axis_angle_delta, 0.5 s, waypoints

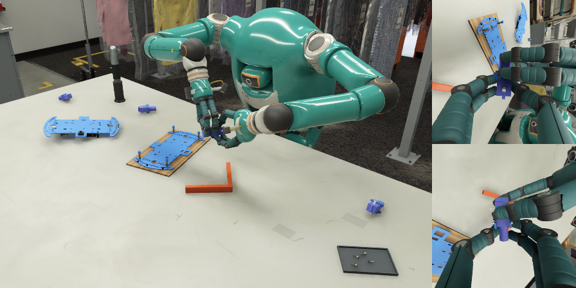R 545 143 137, 20 43 -88, 36 80 48, 11, tips 0 -14 145, 12 17 146, -12 12 146. L 515 163 132, -7 -88 -48, -21 -45 87, 16, tips 0 17 145, 12 -16 146, -12 -16 146. Base. Camera 1277 856 651, -64 -60 -48, -68 73 0

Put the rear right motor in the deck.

right position: 0.0 0.0 0.0; gripper: 0.0; thumb: 0.0 2.5 -1.3; index: 0.0 -2.2 -0.9; middle: 0.0 -2.1 -1.1
left position: 0.0 0.0 0.0; rotation: 0.82 0.56 0.05 0.1; gripper: 3.2; thumb: 0.0 1.1 0.0; index: 0.0 -1.0 0.0; middle: 0.0 -1.0 0.0
